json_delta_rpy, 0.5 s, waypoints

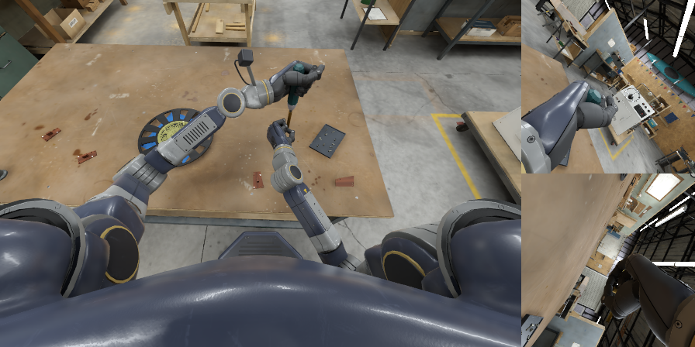R 518 -100 867, 78 -59 -21, 61 80 0, 0, tips 18 42 105, 19 54 107, 7 45 63, -10 43 56, -22 42 50. L 488 -156 1067, -28 -96 -1, -96 28 -7, 0, tips 34 -65 102, 21 -41 66, 5 -39 66, -9 -33 62, -22 -32 59. Base. Head 0 64. Camera 96 0 1351, 44 0 -90, 0 -100 0

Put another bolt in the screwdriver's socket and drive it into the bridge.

{"right": {"position": {"x": -2.5, "y": 1.4, "z": 3.4}, "rotation": {"roll": 0.0, "pitch": 0.1, "yaw": 2.4}, "thumb": {"thumb_x": 2.3, "thumb_y": 12.1, "thumb_z": -7.3}, "index": {"index_x": 2.9, "index_y": -12.6, "index_z": -9.1}, "middle": {"middle_x": 0.0, "middle_y": -0.4, "middle_z": 0.7}, "ring": {"ring_x": -0.1, "ring_y": 0.2, "ring_z": 0.0}, "little": {"little_x": 0.3, "little_y": 0.0, "little_z": -0.1}}, "left": {"position": {"x": 0.1, "y": 0.3, "z": 0.3}, "rotation": {"roll": 0.3, "pitch": -0.1, "yaw": 0.0}, "thumb": {"thumb_x": -0.8, "thumb_y": -2.1, "thumb_z": -1.4}, "index": {"index_x": 0.9, "index_y": -5.8, "index_z": -10.9}, "middle": {"middle_x": -0.2, "middle_y": -6.0, "middle_z": -10.9}, "ring": {"ring_x": -0.8, "ring_y": -8.8, "ring_z": -6.3}, "little": {"little_x": 0.1, "little_y": -8.2, "little_z": -9.7}}, "base": {"forward": 0.0, "left": -0.1, "turn_left": 0.0}, "head": {"pan": -0.1, "tilt": -0.1}}
